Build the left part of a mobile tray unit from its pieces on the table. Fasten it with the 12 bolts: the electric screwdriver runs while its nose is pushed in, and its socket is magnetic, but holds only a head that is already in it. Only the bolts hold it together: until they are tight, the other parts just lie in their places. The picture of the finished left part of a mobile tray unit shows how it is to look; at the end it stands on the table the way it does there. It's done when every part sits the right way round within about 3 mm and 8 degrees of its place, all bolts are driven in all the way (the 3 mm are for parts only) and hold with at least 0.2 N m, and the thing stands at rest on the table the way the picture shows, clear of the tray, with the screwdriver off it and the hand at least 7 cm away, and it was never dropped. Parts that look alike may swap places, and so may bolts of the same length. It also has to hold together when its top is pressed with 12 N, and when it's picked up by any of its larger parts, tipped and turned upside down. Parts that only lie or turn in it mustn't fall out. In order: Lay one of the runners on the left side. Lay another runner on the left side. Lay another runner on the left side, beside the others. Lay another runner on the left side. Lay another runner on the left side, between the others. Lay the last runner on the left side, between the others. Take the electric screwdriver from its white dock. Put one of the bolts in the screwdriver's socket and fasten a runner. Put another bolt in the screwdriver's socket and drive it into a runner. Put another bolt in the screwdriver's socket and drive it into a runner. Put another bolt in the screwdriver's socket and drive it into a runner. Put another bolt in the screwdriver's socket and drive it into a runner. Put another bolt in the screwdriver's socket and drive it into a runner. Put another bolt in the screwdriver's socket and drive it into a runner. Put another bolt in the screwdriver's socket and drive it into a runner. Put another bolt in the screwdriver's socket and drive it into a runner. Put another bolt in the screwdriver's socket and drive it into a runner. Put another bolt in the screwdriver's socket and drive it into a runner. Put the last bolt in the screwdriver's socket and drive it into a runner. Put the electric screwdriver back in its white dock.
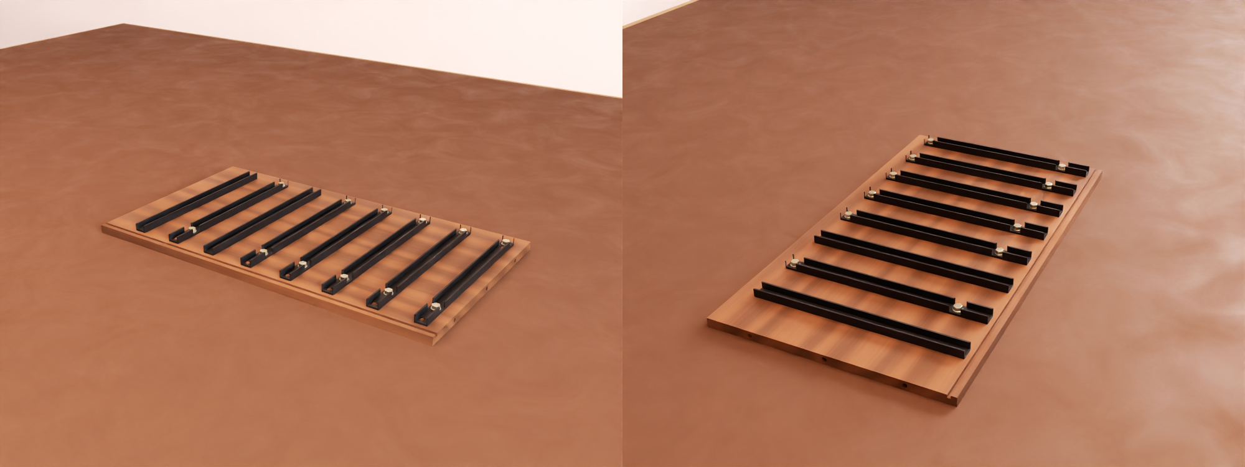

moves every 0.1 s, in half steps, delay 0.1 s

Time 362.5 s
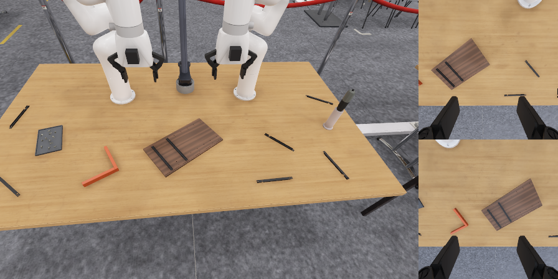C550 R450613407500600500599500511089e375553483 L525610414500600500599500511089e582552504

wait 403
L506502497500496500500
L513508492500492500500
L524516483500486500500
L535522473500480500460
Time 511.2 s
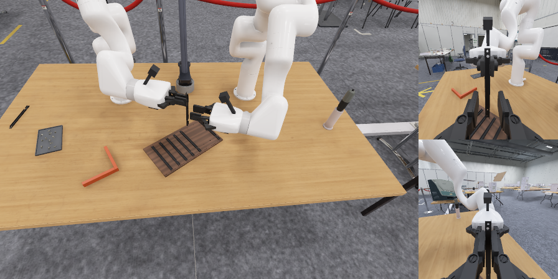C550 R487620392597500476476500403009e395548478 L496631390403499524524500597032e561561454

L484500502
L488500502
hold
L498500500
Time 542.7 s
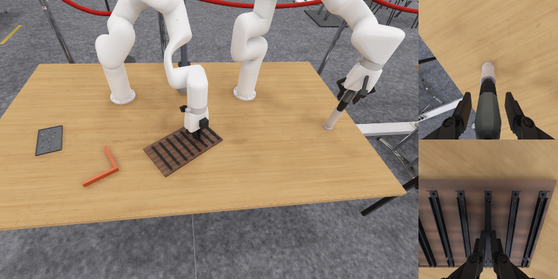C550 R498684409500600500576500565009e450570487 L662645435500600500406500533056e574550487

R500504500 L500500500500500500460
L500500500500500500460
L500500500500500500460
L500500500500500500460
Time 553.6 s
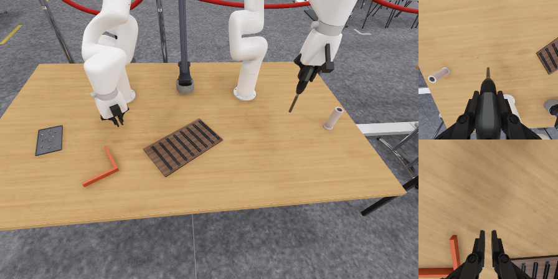C550 R408670412496599510582497557011e425555495 L590609416501600500400501496029e556552517

R391502500509508507500 L396498473500486502500
R389504502509508507500 L392500471500484500500
R390502504509508507500e486488441 L393498469498484500500
R392500504507508509500 L397496469498484500500
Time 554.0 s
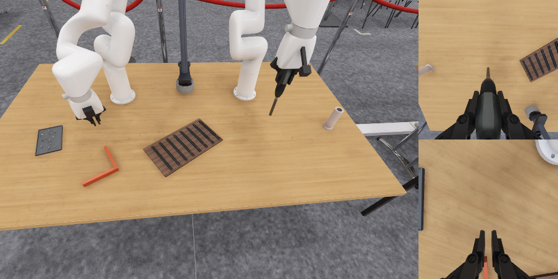C550 R385671412494598517585496552011e422552483 L568609411501600500401501485029e555552516

R391502500507510509500 L395496469500484502500
R391508498509510509500 L392496471500486500500
R387508496509508509500 L392494471500486500500
R391512496507506509500 L393496469500484500500
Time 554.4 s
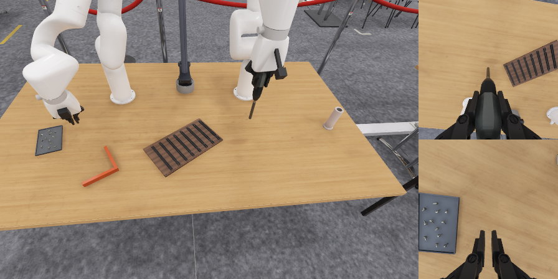C550 R362672413491597524589497546011e409549471 L546609404501600500403501474029e555550510

R405516496505506507500 L399498468500484502500
R423522498505506507500 L397502467500484502500
R443526499505504505500 L399504470498484500500
R465528496502502504500 L400506474500484500500
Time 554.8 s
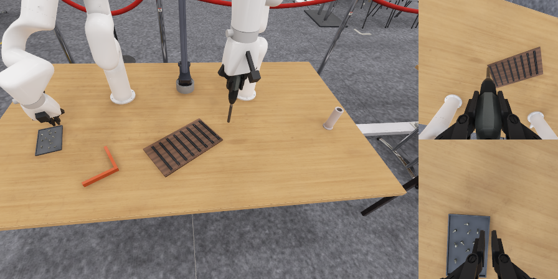C550 R344676414488595529591499541011e390550466 L524609398500600500407500462029e556549498

R482530498 L398502473498486500500
R494526499 L397500469500486500500
R500518500 L397500469500484502500
R500510498 L399502470500484502500
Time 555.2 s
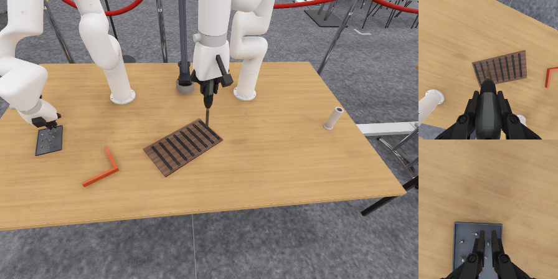C550 R340681414487595530591499541011e382551464 L503609392501600500412501453029e556550481

L396502473498484500500
L398502473498484500500
L395500469498486502500
L401502470500486500500
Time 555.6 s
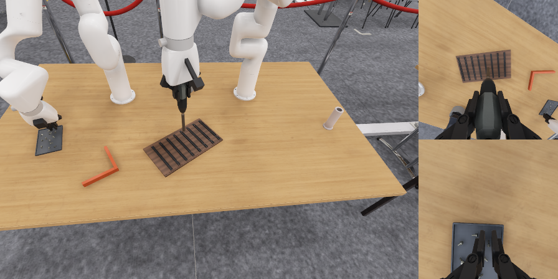C550 R340682413487595530591500541011e381552464 L481610386500600500418500442029e551557462

L415506479500488500500
L440512485500492500500
L464512488498494502500
L485512492
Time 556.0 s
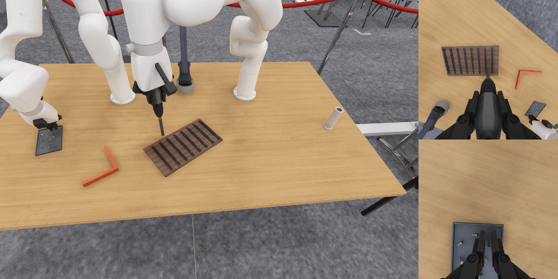C550 R340682413487595530591500541011e381552464 L465612381501600500423500436029e542565452

L498506496
L502504500
hold
hold
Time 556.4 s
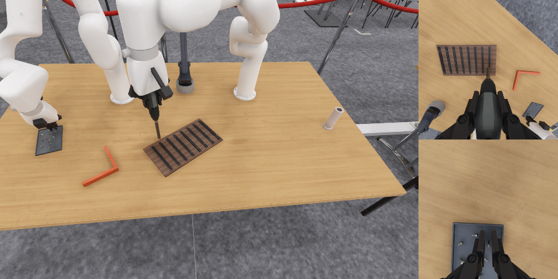C550 R340682413487595530591500541011e381552464 L464614381500600500424500436029e542565452

hold
L500498500
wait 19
R500502500
R502506500
R502510502
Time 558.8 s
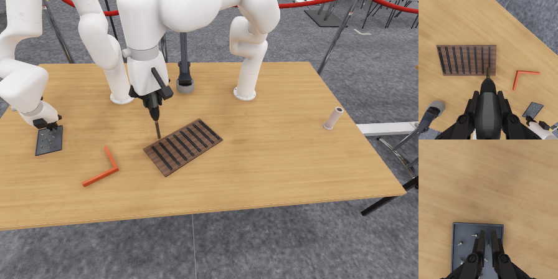C550 R340683413487595530591500541011e381552464 L464614381500600499424499436029e542565452

R502510502
R502510500
R502508498
R500506500
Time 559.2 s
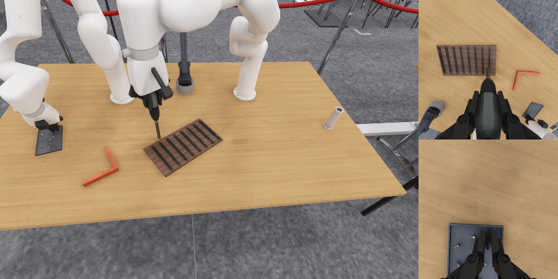C550 R340685414487595530591500541011e379552464 L464614381500600499424499436029e542565452

hold
R500502500500500500489
hold
hold
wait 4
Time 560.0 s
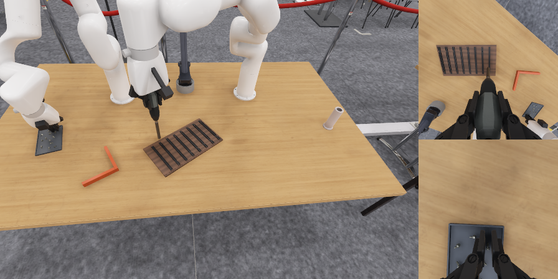C550 R340685413487595530591500541004e379552464 L464614381500600499424499436029e542565452

hold
hold
hold
hold
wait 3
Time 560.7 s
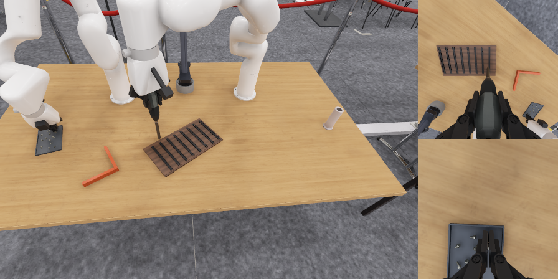C550 R340685413487595530591500541002e379552464 L464614381500600499424499436029e542565452

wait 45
R500498500
R500494500
R504484499
R508476499500500498500
